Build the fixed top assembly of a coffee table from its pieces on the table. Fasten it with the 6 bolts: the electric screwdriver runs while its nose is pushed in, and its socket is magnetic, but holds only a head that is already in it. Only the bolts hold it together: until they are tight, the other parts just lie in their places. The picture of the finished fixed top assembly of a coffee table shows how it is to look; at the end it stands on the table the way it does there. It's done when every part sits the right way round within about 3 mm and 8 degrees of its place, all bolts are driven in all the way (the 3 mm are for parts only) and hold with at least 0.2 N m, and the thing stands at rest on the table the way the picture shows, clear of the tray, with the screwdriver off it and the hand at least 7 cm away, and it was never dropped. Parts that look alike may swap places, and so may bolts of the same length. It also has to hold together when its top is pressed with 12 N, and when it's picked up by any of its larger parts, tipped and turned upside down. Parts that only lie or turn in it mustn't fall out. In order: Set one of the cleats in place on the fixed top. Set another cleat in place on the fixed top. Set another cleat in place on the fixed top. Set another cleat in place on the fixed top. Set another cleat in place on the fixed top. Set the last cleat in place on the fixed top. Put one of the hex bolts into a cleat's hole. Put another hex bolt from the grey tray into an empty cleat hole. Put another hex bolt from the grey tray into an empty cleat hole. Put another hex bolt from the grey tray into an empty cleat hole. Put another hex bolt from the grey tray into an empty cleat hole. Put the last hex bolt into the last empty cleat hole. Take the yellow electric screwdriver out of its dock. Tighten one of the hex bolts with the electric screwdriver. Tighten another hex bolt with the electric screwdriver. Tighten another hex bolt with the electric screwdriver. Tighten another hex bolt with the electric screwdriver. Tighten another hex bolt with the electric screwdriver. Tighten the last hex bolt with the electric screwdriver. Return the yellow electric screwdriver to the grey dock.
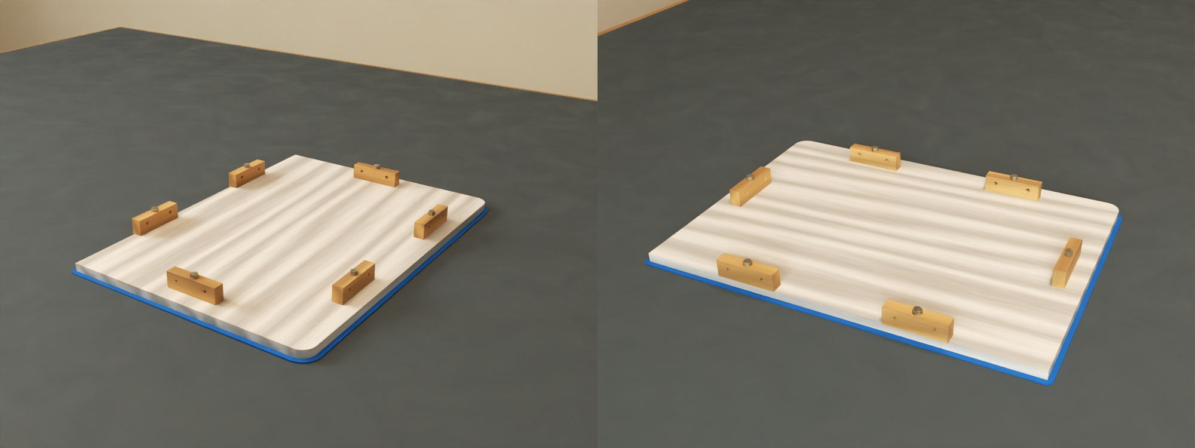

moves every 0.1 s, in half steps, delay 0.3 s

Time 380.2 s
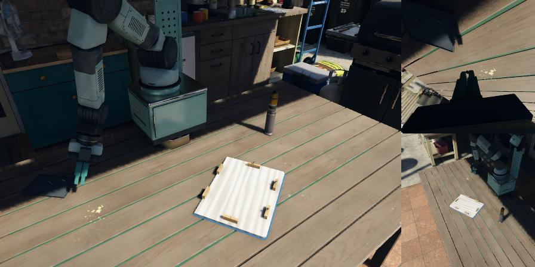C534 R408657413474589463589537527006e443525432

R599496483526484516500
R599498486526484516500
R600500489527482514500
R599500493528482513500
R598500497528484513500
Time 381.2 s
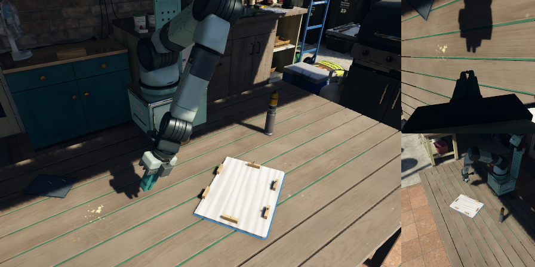C534 R461656408454589496562535570006e512534445

R593508516532484508500
R593510519532484508500
R592512521532486508500
R585516523531486507500
R573522521526488503500
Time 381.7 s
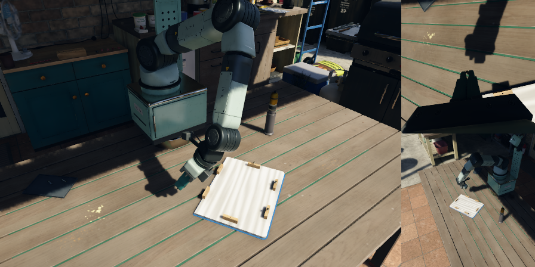C534 R487657412445582514548517586006e523541450

R557528518522492502500
R535528511514496501500
R516524505507498501500
R504516501
hold
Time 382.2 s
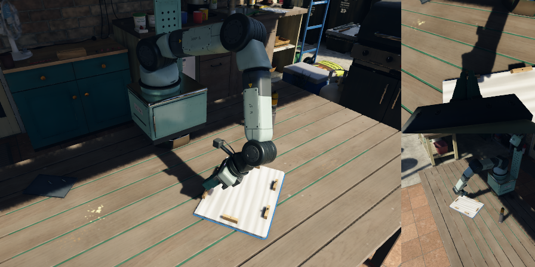C534 R505663418440575526539499592006e528553449

R500502500
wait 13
R500502500
R500504500
R500504500
R498504499
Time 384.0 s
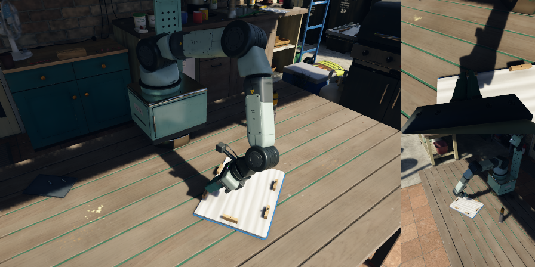C534 R505665418439575527539498592006e528555448

hold
R500504500
hold
R500504500
hold
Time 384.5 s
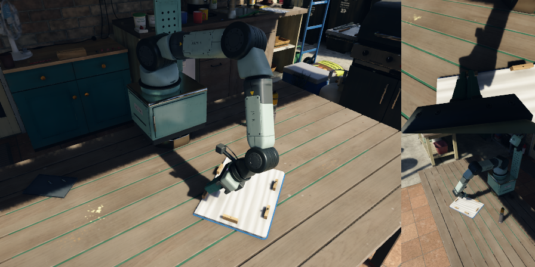C534 R505666418439575527539498592006e528556448

hold
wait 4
R500504500
R500506500
R500508500
R500508500
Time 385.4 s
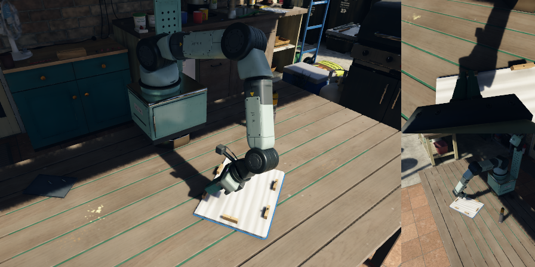C534 R505667418439575527539498592006e528557448

R500506500
R500504500
R500504500
hold
hold
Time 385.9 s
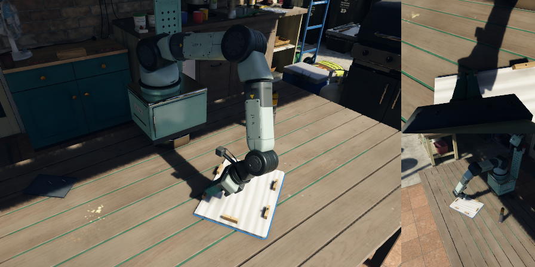C534 R505669418439575527539498592006e528558447

hold
hold
hold
R500500500500500500514
R500500500500500500507
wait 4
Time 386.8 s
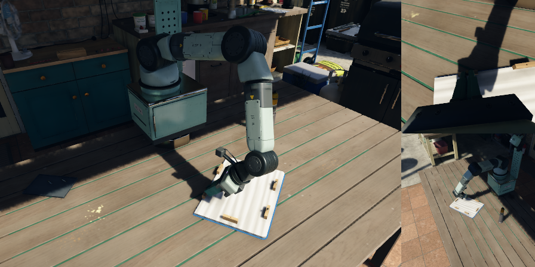C534 R505669418439575527539498592016e528558447

hold
hold
hold
hold
hold
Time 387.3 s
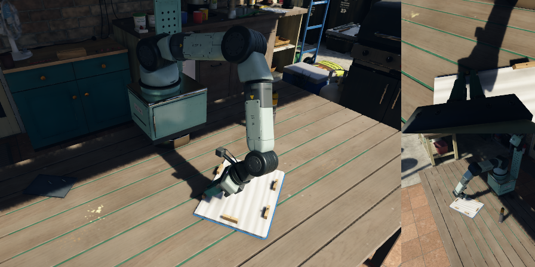C534 R505669418439575527539498592013e528558447

hold
hold
hold
hold
hold
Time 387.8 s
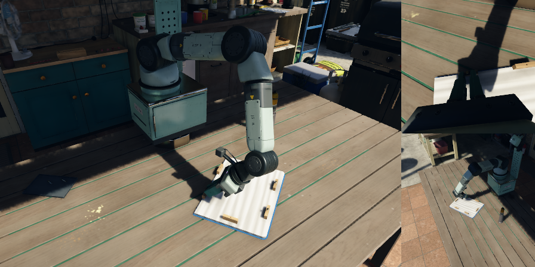C534 R505669418439575527539498592013e528558447

hold
hold
hold
hold
hold
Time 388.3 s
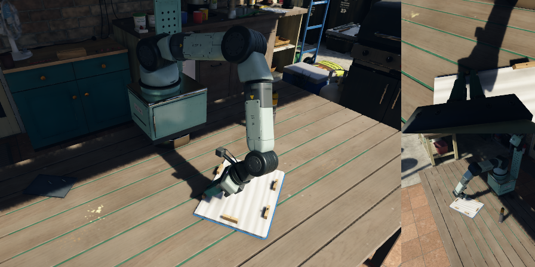C534 R505669418439575527539498592013e528558447

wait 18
R500498500
R500490500
R494478498498500499500
R481468495497500495500
R462464490493502489500
R440466482488502483500
R424472479487502479500e450430488
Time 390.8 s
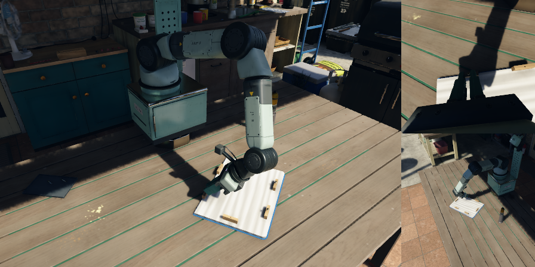C534 R503665417441576526539499592013e527553448

R413480480485502477500
R406484482483502476500
R403486483482504475500
R403490485483504473500
R402492490485502475500
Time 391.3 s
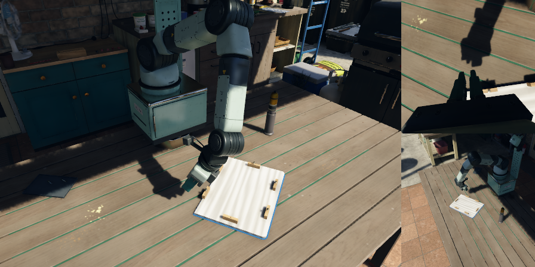C534 R483658412458589516541502591013e512535443

R398494492485502475500
R401496494485502475500
R400496499483504476500
R402496503483504476500
R402496505485502475500e324484519
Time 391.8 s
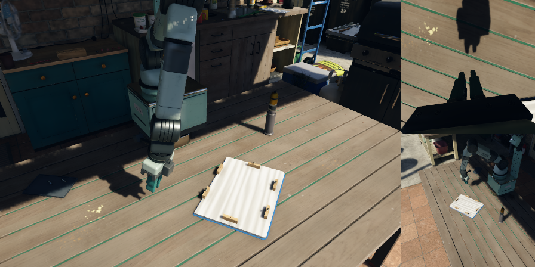C534 R456656409481598504544505590013e478523434

R406498508486502476500
R405500512486504476500e329502551
R406500516488504477500
R411500517488502477500
R407504519486502476500
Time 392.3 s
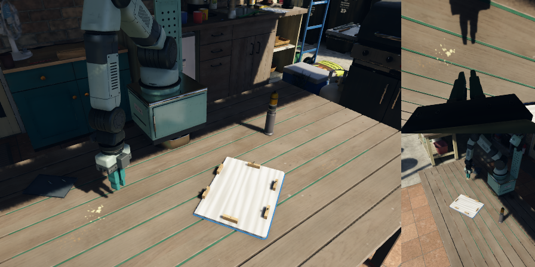C534 R430656410504599490548506588013e432520440

R404506525487504474500
R406504526487504474500
R405504528486502476500
R404506532485502475500
R408508536487504474500
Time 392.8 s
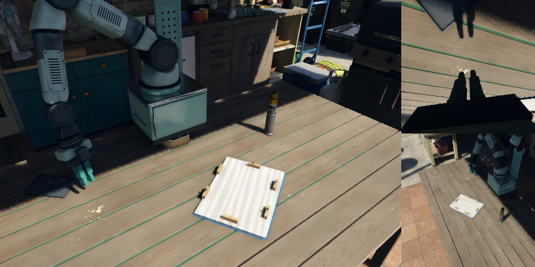C534 R405656415526594479551505586013e395528464

R409512542487504474500
R413516543487502474500
R420520541488502477500e460576555
R431524537489502478500
R446530531491502482500
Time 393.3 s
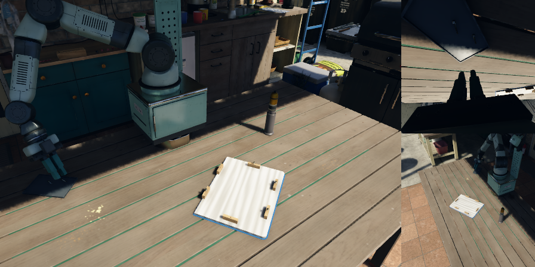C534 R380659425547582468554502584013e375546488

R465532521495502491500
R483526512498502496500
R493520505
R498510499500500500500
hold
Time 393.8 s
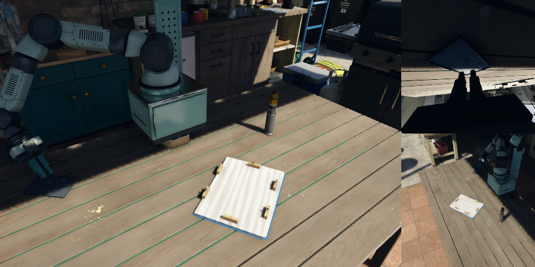C534 R367666432557573462555500583013e370562495

hold
hold
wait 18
R502504501
R502510501
R499514502
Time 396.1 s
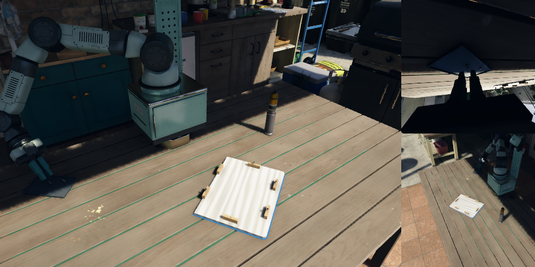C534 R367668432557573462555500583013e369564495

R499514502
R500512500
R500510500
R500508500
hold
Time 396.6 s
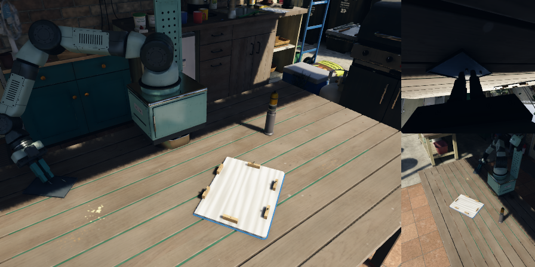C534 R367671432557573462555500583013e369566494

hold
R500500500500500500487
hold
hold
hold
hold
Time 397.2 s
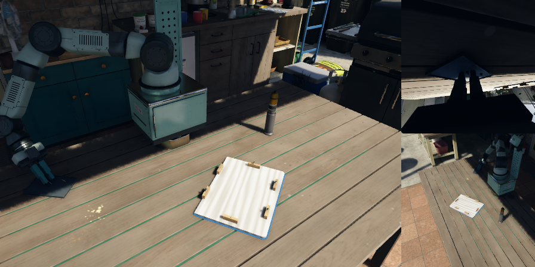C534 R367672432557573462555500583011e369567494

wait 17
R500494500
R501486498
R508474494503502500500
R518464484508504499500
R534460471516506500500
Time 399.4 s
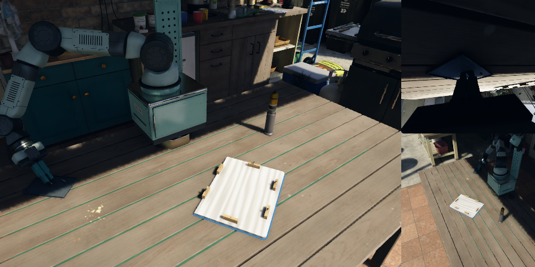C534 R367670432557573462555500583006e369566494

R551466459523508498500
R566472451528512497500
R572478447530514498500
R576482446528514500500
R577486447531514500500
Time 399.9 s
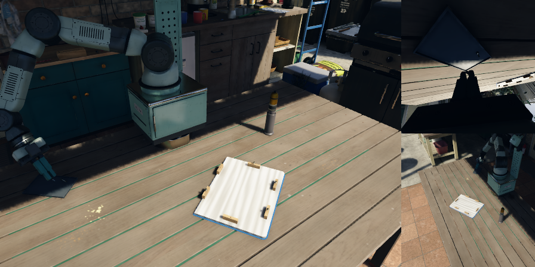C534 R378661423555578471561486578006e374552483

R580488449531514500500
R583490452530514501500
R585492453529516503500
R586494454529516503500
R585494459529516503500
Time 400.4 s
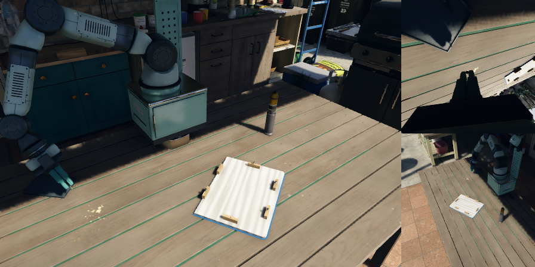C534 R400658409551585487571467562006e388541461

R589494461529516506500
R590494463529516506500
R594496464529516506500
R593496468529516506500
R595496469528516507500
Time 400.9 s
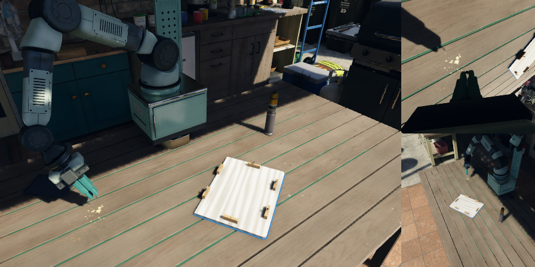C534 R424656399546589503581456539006e408536441

R592498472526516509500
R597500473526516509500
R594500476526516509500
R596502481528516510500
R601502484528518510500
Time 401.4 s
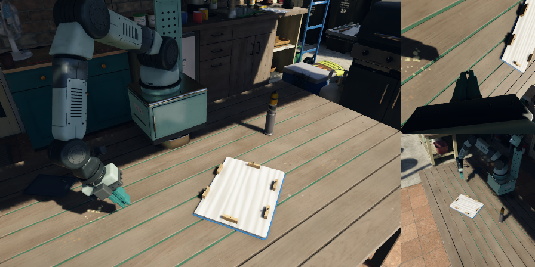C534 R450655391541589519589456514006e431537428

R601502487527518512500
R600502491527516512500
R597504492525516513500
R600506494525516513500
R597508499525514513500
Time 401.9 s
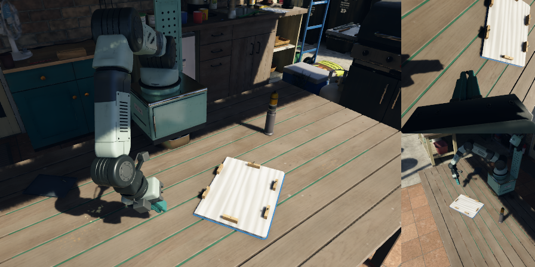C534 R477656387536586536593465490006e454543420

R600508501526514516500
R596510503526516516500
R593514506524514515500
R586518508521514515500
R572522507517510511500
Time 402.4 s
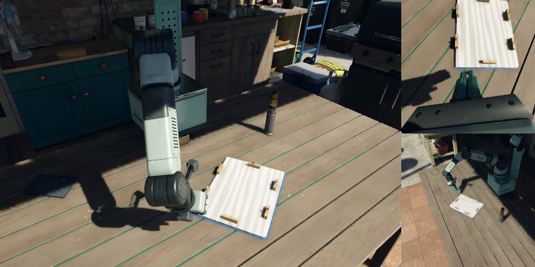C534 R504658387530581551594484470006e474555417

R552526506512508507500
R530526504509506505500
R514520501
R503512500500500500500
hold
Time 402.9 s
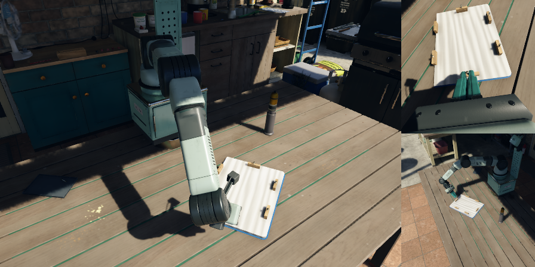C534 R520664390527575560592499461006e485570416

hold
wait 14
R500502500
R500504500
R498504499
R498504499
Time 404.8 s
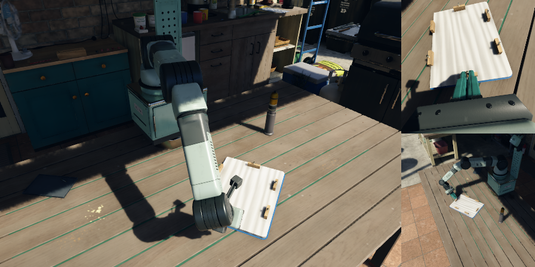C534 R521665390527575560592499461006e486572416

R500504500
R500504500
R500504500
hold
R500502500
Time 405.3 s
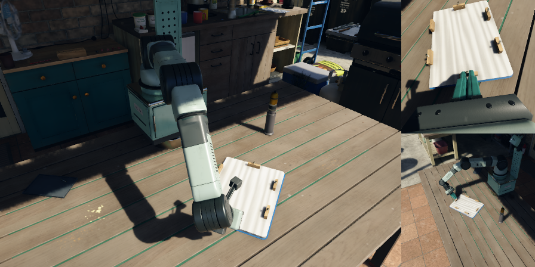C534 R521666389527575560592499461006e486573416

hold
hold
hold
hold
R500502500
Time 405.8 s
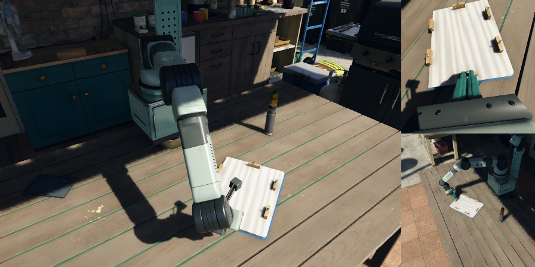C534 R520667389527575560592499461006e486573416

R499504502
R500506503
R500508500
R500508500
R500506500
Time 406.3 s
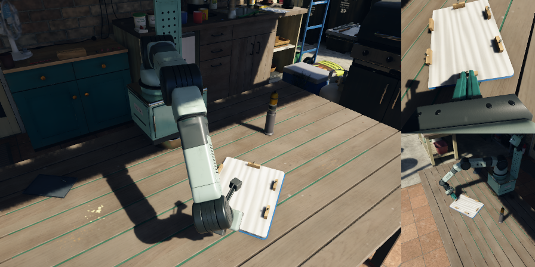C534 R520668390527575560592499461006e486574416

hold
R500502500
hold
hold
hold
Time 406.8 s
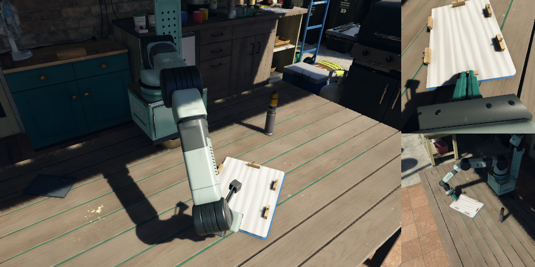C534 R520669390527575560592499461006e486575416

hold
R500500500500500500514
R500500500500500500507
hold
hold
hold
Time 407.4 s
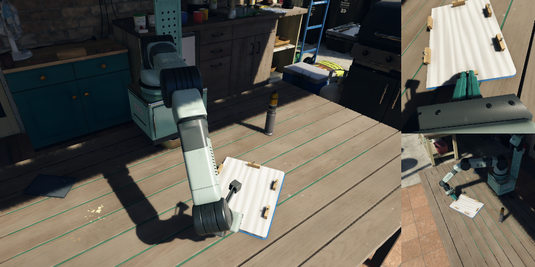C534 R520669390527575560592499461006e486575416

hold
hold
hold
hold
hold
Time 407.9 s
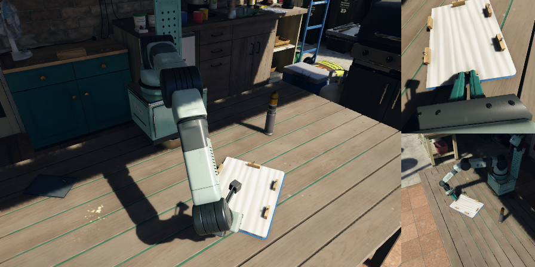C534 R520669390527575560592499461013e486575416

hold
hold
hold
hold
hold
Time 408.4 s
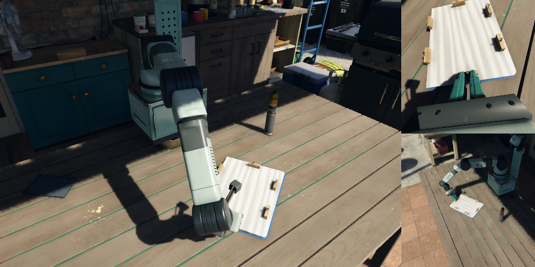C534 R520669390527575560592499461013e486575416

hold
hold
hold
hold
hold
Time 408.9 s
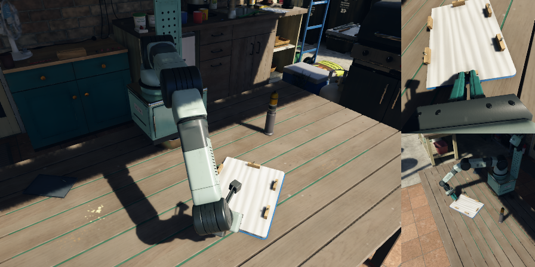C534 R520669390527575560592499461013e486575416

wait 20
R500492500
R498484499
R487474497497496497500
R470468496493492496495
R444466496489488494500
R423474496485484493500
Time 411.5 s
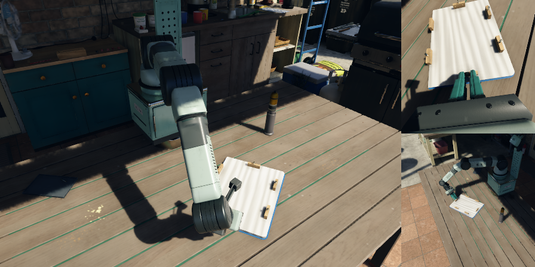C534 R519666389526576560592498462013e485572416

R408480499482480490500
R401482501482476490500
R394484503481474492500
R398488507481474492500
R397490512481474492500
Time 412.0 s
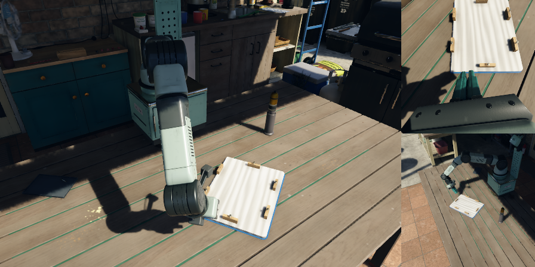C534 R498659388523582553597486478006e474556416

R396492513481474492500
R396494516482474493500
R401496520482474493500
R401496523481472495500
R399496526483472496500
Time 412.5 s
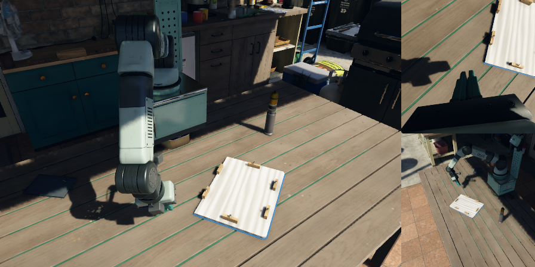C534 R470657391519588543597477505006e459543420

R401498530483472496500
R402500534483472496500
R406500536484472497500
R403502539484470497500
R403502542483470499500
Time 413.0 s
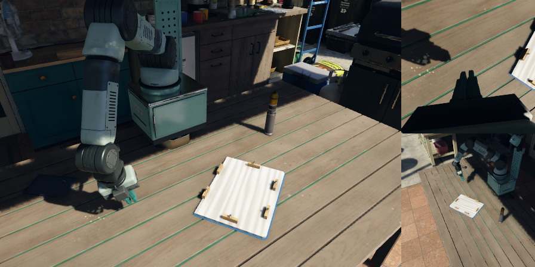C534 R443656398514594531590475534006e443534426

R408502543483472499500
R409504547484470500500
R414506548486470501500
R416506552486470501500
R413508556485470503500
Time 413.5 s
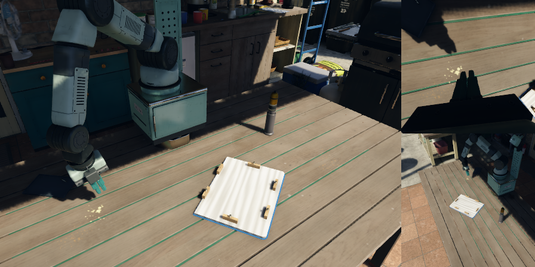C534 R417657410509598520576481562006e426528435

R416512558485468503500
R422516558485468503500
R426522556486470504500
R437528552489474504500
R451536540492480504500
